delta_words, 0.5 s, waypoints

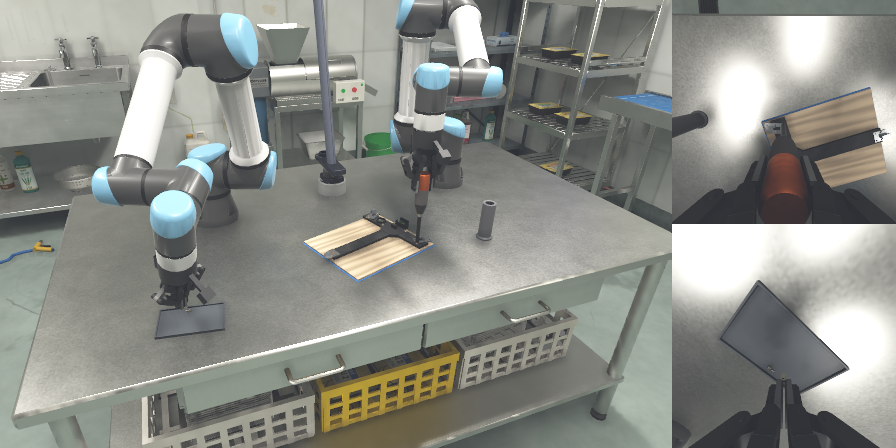R -339 635 827, -19 93 31, -58 15 -80, 2. L 230 495 1142, 0 100 -1, -94 0 -35, 35. Camera 700, 0 48 88, 100 0 0

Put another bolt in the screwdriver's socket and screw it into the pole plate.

R right 79 up 9 away 80 tipaway 9 ccw 23 tipright 24 close 2 L left 10 up 37 tipaway 0 close 35
